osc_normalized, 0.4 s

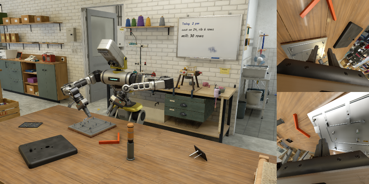R 427 5 115, -9 57 -82, -26 -80 -53, 1. L 411 181 160, 45 -38 -81, 83 -16 53, 32. Base. Camera 1572 1087 666, -84 -49 -24, -50 86 0

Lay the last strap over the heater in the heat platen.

[-0.054, 0.233, 0.051, 0.166, -0.132, 0.393, 1.00, 0.033, -0.062, 0.020, 0.024, -0.168, -0.410, 0.52, 0.000, 0.000, 0.000]
